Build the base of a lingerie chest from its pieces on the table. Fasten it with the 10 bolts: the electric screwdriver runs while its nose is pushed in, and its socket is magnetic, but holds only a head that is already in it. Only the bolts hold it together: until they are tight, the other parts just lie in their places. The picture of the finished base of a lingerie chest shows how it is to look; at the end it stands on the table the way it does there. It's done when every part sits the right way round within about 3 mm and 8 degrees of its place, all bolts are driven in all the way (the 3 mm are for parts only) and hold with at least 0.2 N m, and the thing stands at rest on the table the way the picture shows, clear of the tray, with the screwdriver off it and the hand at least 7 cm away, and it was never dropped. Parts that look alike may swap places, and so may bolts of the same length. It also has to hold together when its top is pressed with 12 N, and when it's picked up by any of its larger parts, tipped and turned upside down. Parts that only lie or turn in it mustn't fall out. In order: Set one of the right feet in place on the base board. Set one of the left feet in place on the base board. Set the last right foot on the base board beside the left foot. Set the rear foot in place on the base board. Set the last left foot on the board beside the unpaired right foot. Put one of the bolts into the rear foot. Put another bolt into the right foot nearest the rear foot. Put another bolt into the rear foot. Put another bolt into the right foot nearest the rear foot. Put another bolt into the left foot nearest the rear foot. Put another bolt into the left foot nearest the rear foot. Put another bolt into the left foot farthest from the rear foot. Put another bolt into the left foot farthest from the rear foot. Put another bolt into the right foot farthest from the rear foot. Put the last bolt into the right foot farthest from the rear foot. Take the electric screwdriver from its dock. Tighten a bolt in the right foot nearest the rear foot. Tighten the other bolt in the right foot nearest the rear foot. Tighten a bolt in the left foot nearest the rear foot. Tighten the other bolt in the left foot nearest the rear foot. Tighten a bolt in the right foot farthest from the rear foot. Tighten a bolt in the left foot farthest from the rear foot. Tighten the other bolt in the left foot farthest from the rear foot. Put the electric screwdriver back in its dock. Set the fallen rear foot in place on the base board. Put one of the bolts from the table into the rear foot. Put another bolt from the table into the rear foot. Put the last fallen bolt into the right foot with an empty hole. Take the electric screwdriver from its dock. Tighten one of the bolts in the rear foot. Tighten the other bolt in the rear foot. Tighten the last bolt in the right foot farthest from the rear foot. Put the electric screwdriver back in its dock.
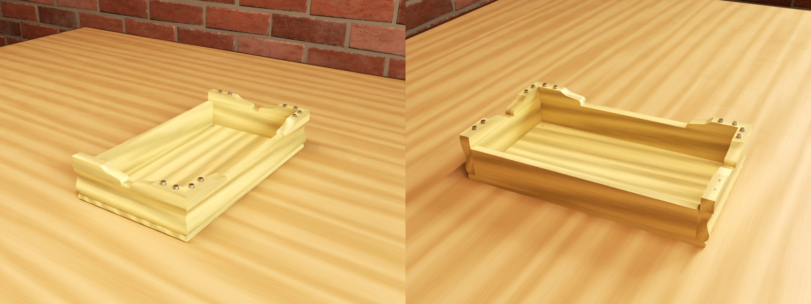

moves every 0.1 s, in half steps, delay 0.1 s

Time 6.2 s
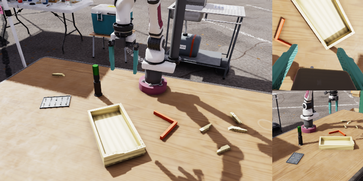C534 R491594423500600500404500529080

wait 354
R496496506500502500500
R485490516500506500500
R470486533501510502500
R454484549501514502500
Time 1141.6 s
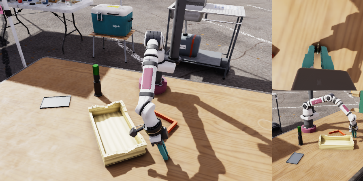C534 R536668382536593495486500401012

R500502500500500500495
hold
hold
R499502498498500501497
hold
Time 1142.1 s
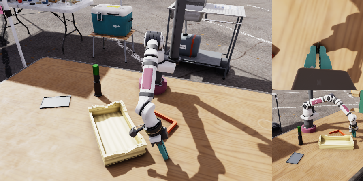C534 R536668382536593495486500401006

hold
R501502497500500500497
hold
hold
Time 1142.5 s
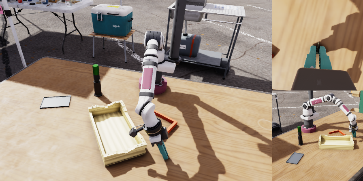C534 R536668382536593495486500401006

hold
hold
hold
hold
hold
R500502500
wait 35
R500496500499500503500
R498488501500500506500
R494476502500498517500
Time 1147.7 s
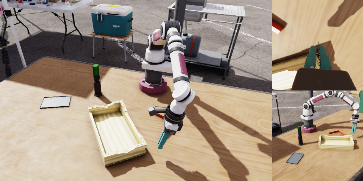C534 R527654384470596499493497400006

R449468513509498576500
R451476512510498571500
R456484512507498564500
R466494511506498551500
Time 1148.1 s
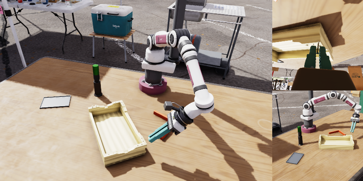C534 R517647387428570503496501400006

R478502508505498537500
R487506505504500522500
R494508502502500510500
R498506501
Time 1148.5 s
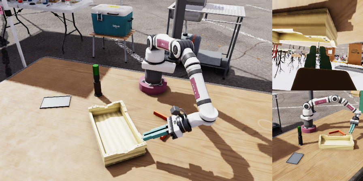C534 R511647388412547504497504400006

hold
hold
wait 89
R503502501
R504506505499500503500
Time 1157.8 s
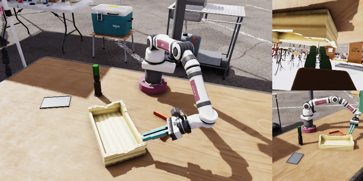C534 R511648388412546505497504400006

R504508505
R503508501501500502500
R500506500
hold
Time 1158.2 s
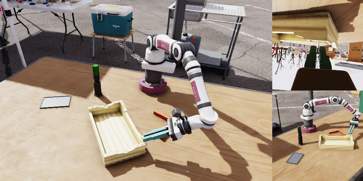C534 R512649389411545504497504400006

R500502500
R499502498
R499502498
R500502500
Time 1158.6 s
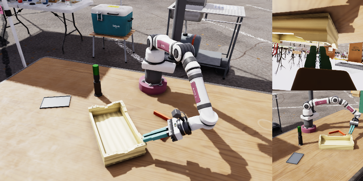C534 R512650389411545505497504400006

hold
R501500502
R501502502
R500504500
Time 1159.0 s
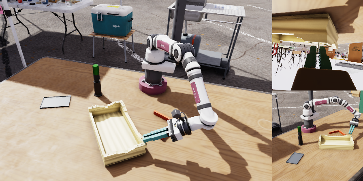C534 R512650389411545504497504400006

hold
R500502500
hold
hold
hold
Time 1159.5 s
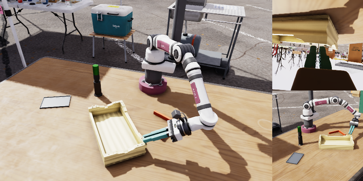C534 R512651389411545504497504400006

hold
R500500500500500500507
R500502500
R500504500
R500504500
R500504500500500500514
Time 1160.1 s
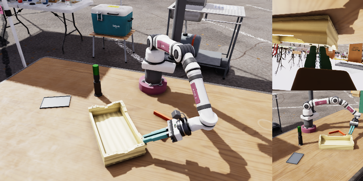C534 R512651389411545505497504400006

R500502500500500500505
R500500500500500500497
hold
hold
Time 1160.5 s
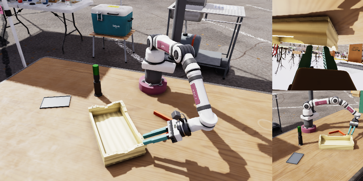C534 R512651389411545505497504400019

R500500500500500500497
hold
hold
R500500500500500500497
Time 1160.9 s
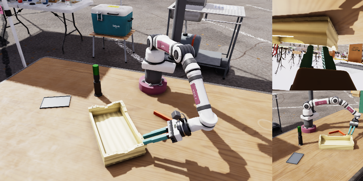C534 R512651389411545505497504400014

hold
hold
hold
hold
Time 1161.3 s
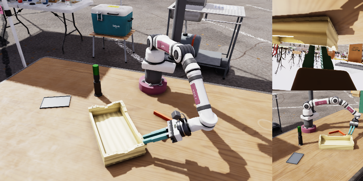C534 R512651389411545505497504400011

hold
hold
hold
hold
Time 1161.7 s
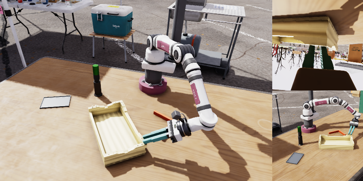C534 R512651389411545505497504400011

hold
hold
hold
hold
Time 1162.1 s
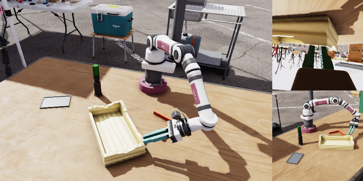C534 R512651389411545505497504400011

hold
hold
hold
hold
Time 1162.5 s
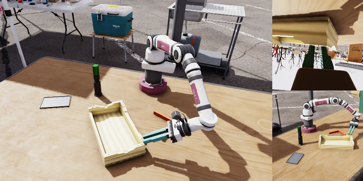C534 R512651389411545505497504400011

hold
hold
hold
hold
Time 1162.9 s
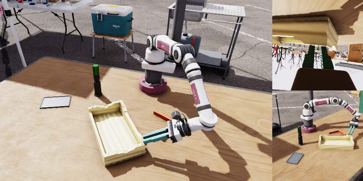C534 R512651389411545505497504400011

hold
hold
hold
hold
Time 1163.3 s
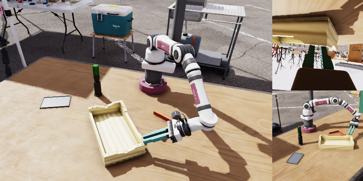C534 R512651389411545505497504400011

hold
hold
hold
hold
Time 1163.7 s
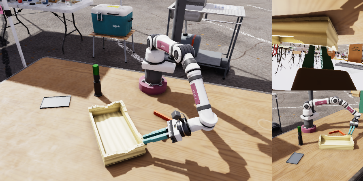C534 R512651389411545505497504400011

hold
hold
hold
hold
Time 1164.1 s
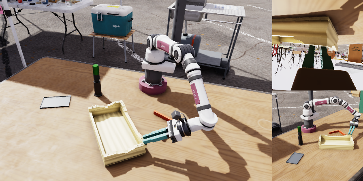C534 R512651389411545505497504400011

hold
hold
hold
hold
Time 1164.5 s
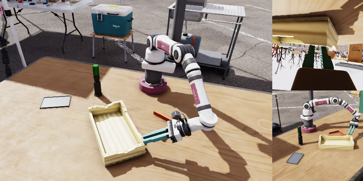C534 R512651389411545505497504400011

hold
hold
hold
hold
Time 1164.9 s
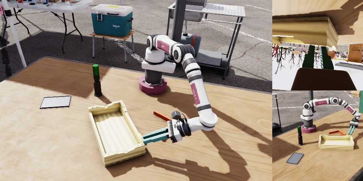C534 R512651389411545505497504400011

hold
hold
hold
hold
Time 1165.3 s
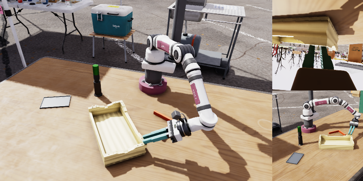C534 R512651389411545505497504400011

hold
hold
hold
hold
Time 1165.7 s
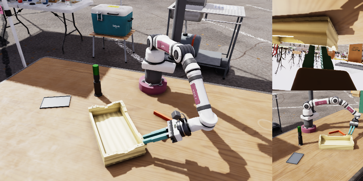C534 R512651389411545505497504400011

hold
hold
hold
hold
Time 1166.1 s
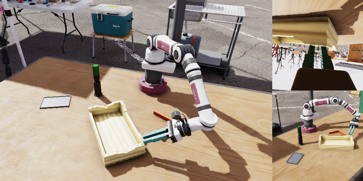C534 R512651389411545505497504400011

hold
hold
hold
hold
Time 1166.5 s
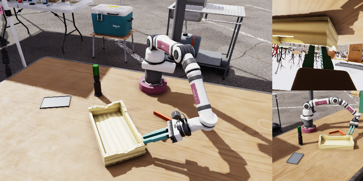C534 R512651389411545505497504400011

hold
hold
hold
hold
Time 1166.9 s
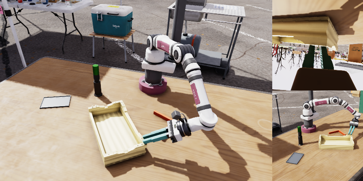C534 R512651389411545505497504400011

hold
hold
hold
hold
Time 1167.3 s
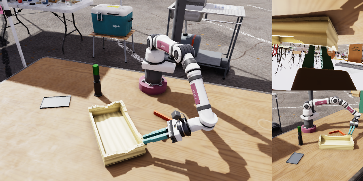C534 R512651389411545505497504400011

hold
hold
hold
hold
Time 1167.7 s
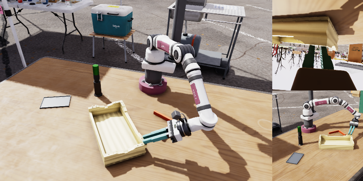C534 R512651389411545505497504400011

hold
hold
hold
hold
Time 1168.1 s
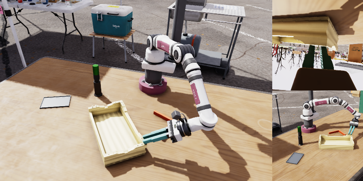C534 R512651389411545505497504400011

hold
hold
hold
hold
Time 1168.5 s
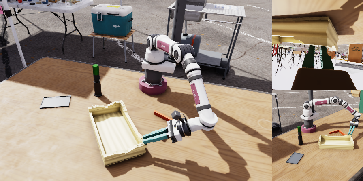C534 R512651389411545505497504400011

R500498500
R500490500
R498480501499500498500
R493464503498502494500
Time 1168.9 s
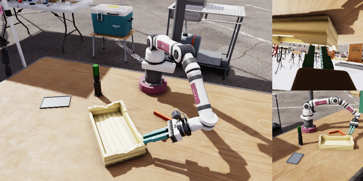C534 R512651389411545504497504400011

R485448506495502491540
R472434511493504488540
R460428517491506482540
R448428526490506480540
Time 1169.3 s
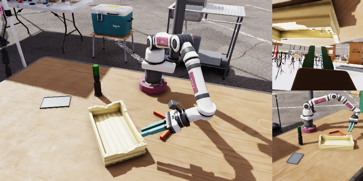C534 R509641390414551504496501400012

R438434534492508479531
R431440539492508478500
R426446543492508478500
R427454549492508479500
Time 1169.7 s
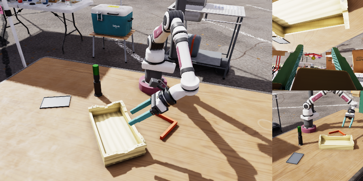C534 R497627397423564503492495400058

R424460554492510479500
R426464560492510479500
R430468563492510479500
R431472566494510479500
